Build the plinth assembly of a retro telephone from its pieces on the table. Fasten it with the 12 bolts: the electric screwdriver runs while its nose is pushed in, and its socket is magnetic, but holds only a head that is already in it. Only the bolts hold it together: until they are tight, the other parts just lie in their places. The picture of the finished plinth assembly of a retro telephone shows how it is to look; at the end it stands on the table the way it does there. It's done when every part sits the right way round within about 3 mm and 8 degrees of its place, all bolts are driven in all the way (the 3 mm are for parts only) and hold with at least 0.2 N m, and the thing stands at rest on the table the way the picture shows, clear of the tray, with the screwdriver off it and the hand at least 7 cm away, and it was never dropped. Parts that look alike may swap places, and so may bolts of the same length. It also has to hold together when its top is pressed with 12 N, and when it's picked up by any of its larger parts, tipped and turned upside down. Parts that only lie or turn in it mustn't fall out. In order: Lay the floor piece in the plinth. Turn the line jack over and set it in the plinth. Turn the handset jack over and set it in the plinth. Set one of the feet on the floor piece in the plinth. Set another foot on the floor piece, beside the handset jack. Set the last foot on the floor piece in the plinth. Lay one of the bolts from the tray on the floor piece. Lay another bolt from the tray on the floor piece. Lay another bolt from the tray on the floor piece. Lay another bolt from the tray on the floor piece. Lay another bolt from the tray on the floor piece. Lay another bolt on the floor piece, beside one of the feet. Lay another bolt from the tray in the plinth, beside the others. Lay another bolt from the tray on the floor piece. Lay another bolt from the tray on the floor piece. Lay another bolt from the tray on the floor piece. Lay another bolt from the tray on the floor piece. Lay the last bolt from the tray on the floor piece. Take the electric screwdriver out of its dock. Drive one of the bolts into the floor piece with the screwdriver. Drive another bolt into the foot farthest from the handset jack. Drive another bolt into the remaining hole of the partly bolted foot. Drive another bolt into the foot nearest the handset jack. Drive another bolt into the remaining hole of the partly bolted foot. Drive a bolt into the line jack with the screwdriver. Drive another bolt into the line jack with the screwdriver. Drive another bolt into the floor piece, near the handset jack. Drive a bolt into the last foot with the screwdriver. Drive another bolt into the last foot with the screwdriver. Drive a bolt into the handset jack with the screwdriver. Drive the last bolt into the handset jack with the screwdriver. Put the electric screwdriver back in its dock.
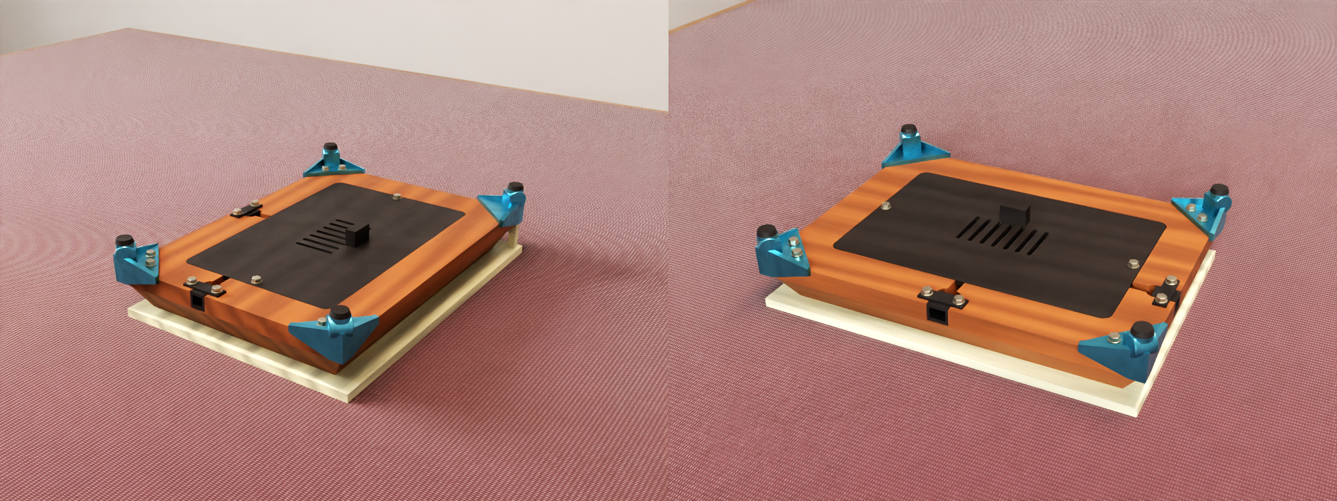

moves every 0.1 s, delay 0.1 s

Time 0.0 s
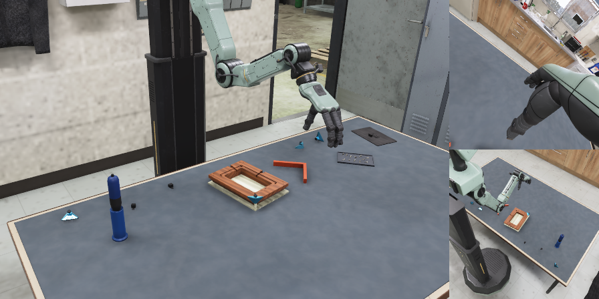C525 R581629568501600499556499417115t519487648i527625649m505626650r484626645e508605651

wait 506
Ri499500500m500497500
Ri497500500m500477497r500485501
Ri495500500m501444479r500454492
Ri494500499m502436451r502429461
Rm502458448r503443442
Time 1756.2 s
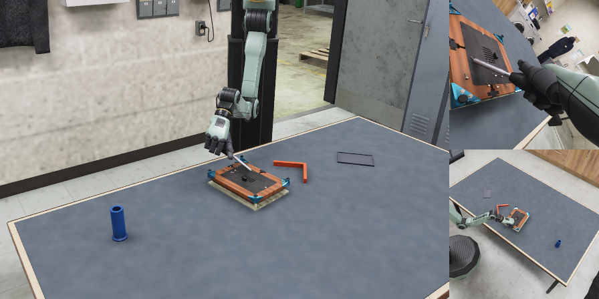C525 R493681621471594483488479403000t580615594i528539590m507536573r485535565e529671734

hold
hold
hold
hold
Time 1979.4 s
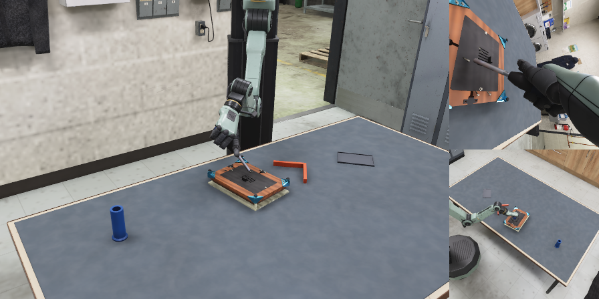C525 R495666611444582489505491401000t581614594i528539588m507536572r484536561e531664719

R520483500504506516500
R521484500504506516500
R521486499504507516500
R518490499504506513500
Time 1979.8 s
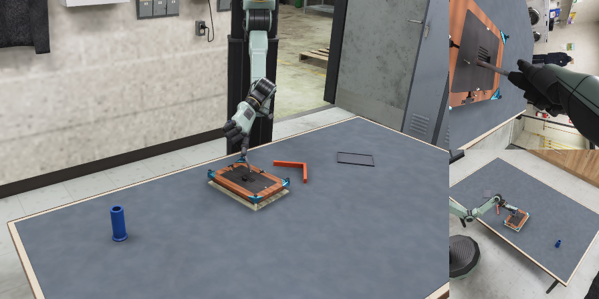C525 R503659612425566500497497400000t581614594i528539588m507536572r484536561e541662715

R514494499503504509500
R508499500501502505500
R504505501
R500506502
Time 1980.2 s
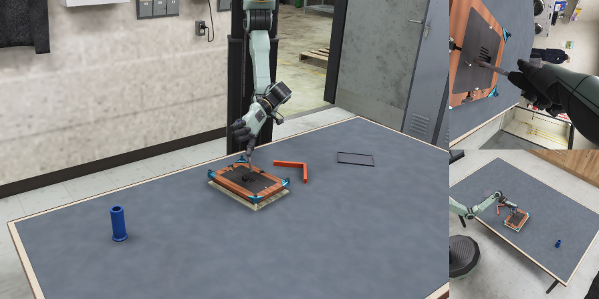C525 R508657612417556507491499400000t581614594i528539588m507536572r484536561e546660713

R499504502
R499501502
R499499503
R499499503
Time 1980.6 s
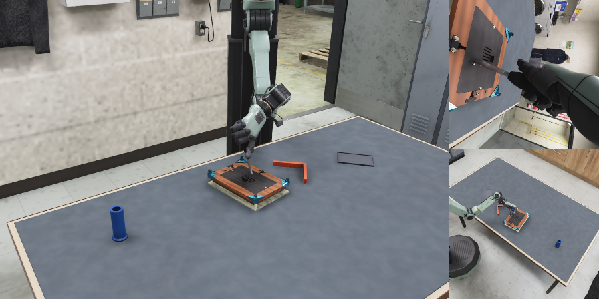C525 R507659612417556507492499400000t581614594i528539588m507536572r484536561e546661715

R499499503
R499499503
R499499503
R499499502
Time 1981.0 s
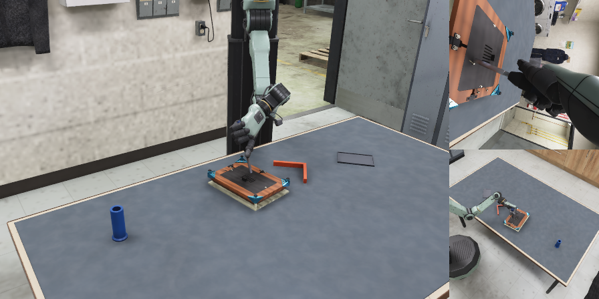C525 R507659614417556507492499400000t581614594i528539588m507536572r484536561e546662715

R499499502
R499499503
R499499503
R500499503
